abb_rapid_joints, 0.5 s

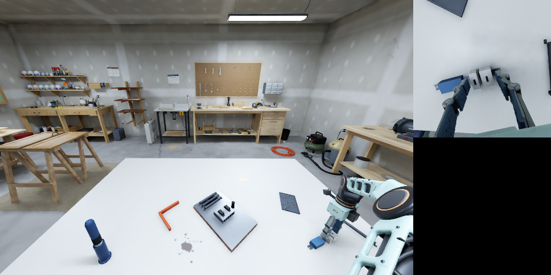R joints 61 60 27 65 -27 61 -52, 461 -466 51, -1 -1 -100, 34 -94 0, 62. Torso joints 305. Base. Camera 13 135 719, 93 0 -37, 0 -100 0
MoveAbsJ [61.1,59.8,27.1,65.3,-27.2,60.9,-52.2], vmax, fine, tool0;
g_MoveTo 62.2;
Set_torso [305.1];
Set_base [0.0,0.0,0.0];

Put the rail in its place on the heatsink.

MoveAbsJ [61.8,61.0,28.6,65.5,-29.3,60.3,-51.1], vmax, fine, tool0;
g_MoveTo 61.6;
Set_torso [303.9];
Set_base [0.0,0.2,0.0];
